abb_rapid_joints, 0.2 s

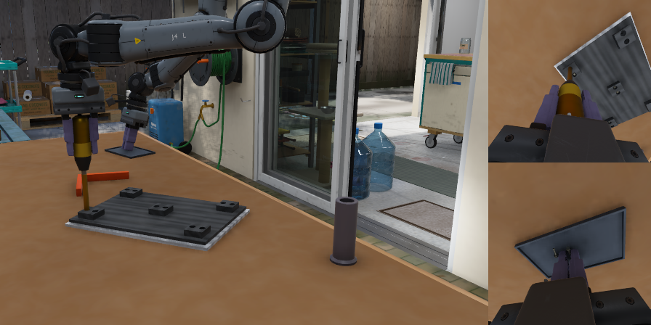R joints 2 -3 71 68 -30 -61 121, 268 -512 19, 28 8 -96, -26 96 1, 7. L joints 9 -2 -18 81 -26 -90 -45, 449 87 161, 0 2 -100, -100 -2 0, 35. Torso joints 649. Base. Camera 517 1144 400, -36 -90 -26, -93 37 1
T_ROB_R: MoveAbsJ [2.0,-3.2,70.5,67.5,-29.6,-60.7,120.8], vmax, fine, tool0;
T_ROB_R: g_MoveTo 6.6;
T_ROB_L: MoveAbsJ [9.0,-2.1,-17.6,80.6,-25.9,-90.1,-45.1], vmax, fine, tool0;
T_ROB_L: g_MoveTo 35.4;
Set_torso [648.6];
Set_base [0.0,0.0,0.0];

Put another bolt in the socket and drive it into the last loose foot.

T_ROB_R: MoveAbsJ [1.9,-3.2,70.5,67.3,-29.6,-60.5,120.7], vmax, fine, tool0;
T_ROB_R: g_MoveTo 0.0;
T_ROB_L: MoveAbsJ [8.8,-2.0,-17.8,80.2,-25.8,-89.6,-45.0], vmax, fine, tool0;
T_ROB_L: g_MoveTo 25.7;
